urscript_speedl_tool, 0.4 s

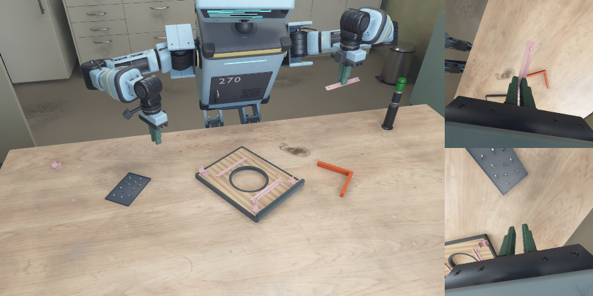R -248 744 1043, 0 100 0, -69 0 73, 15. L 422 572 1154, 0 100 0, 48 0 -88, 6. Base. Camera 876, -1 60 80, 100 1 0

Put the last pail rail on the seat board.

speedl(in_tool([0.000, 0.000, 0.000, 0.00, 0.00, 0.00]), a=5) # right
rq_move(220) # right
speedl(in_tool([0.000, 0.000, 0.000, 0.00, 0.00, 0.00]), a=5) # left
rq_move(244) # left
set_base([-0.035, -0.108, 0.001])
